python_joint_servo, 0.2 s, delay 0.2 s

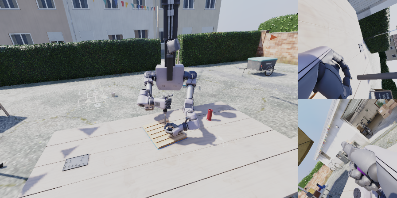R joints 46 -6 93 82 -86 48, 564 29 334, -53 85 1, 85 53 4, 0, tips 65 96 80, 21 36 67, 5 32 62, -11 31 61, -28 43 72. L joints 34 -7 79 67 -84 51, 597 -29 112, -37 -93 8, -81 36 46, 0, tips 15 -41 108, 21 -52 109, 5 -44 67, -12 -41 59, -27 -39 54. Torso joints 292. Base. Camera 1457 9 734, -90 -16 -41, -15 99 -5
right.servo_j([0.806, -0.099, 1.629, 1.427, -1.495, 0.841])
right.gripper.move(0.000)
right.move_thumb(0.065, 0.096, 0.080)
right.move_index(0.021, 0.036, 0.067)
right.move_middle(0.005, 0.032, 0.062)
right.move_ring(-0.011, 0.031, 0.061)
right.move_little(-0.028, 0.043, 0.072)
left.servo_j([0.602, -0.115, 1.387, 1.178, -1.463, 0.898])
left.gripper.move(0.000)
left.move_thumb(0.015, -0.041, 0.108)
left.move_index(0.021, -0.052, 0.109)
left.move_middle(0.005, -0.044, 0.067)
left.move_ring(-0.012, -0.041, 0.059)
left.move_little(-0.027, -0.039, 0.054)
torso.move(0.292)
base.move(0.000, 0.000, 0.000)

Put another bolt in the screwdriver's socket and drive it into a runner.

right.servo_j([0.809, -0.099, 1.628, 1.424, -1.498, 0.840])
right.move_thumb(0.064, 0.096, 0.080)
right.move_index(0.021, 0.038, 0.063)
right.move_middle(0.005, 0.036, 0.057)
right.move_ring(-0.011, 0.033, 0.058)
right.move_little(-0.028, 0.044, 0.071)
left.servo_j([0.603, -0.116, 1.393, 1.176, -1.463, 0.909])
left.move_thumb(0.016, -0.044, 0.106)
left.move_index(0.021, -0.049, 0.108)
left.move_little(-0.028, -0.039, 0.053)
